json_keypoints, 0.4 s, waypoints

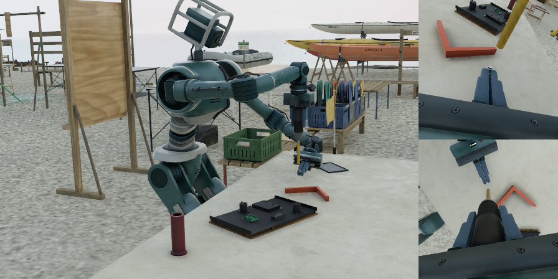R 463 -6 1013, 0 0 -100, 99 -13 0, 36. L 465 21 810, -3 -94 -34, -99 -1 11, 2. Base. Camera 1062 -1982 1379, -44 88 -20, 90 44 -3
{"right": {"points": [463.2, -6.6, 1132.9, 435.5, -2.6, 1012.8, 491.4, -10.0, 1012.9]}, "left": {"points": [468.8, 133.8, 851.1, 454.4, 21.1, 810.9, 476.0, 21.3, 808.6]}, "base": [0.0, 0.0, 0.000]}

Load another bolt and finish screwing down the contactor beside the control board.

{"right": {"points": [464.0, -0.7, 1119.5, 453.8, 0.7, 999.5, 474.0, -1.7, 999.5]}, "left": {"points": [467.8, 125.9, 848.1, 453.9, 12.2, 810.9, 473.9, 11.5, 811.0]}, "base": [0.0, -0.2, 0.000]}
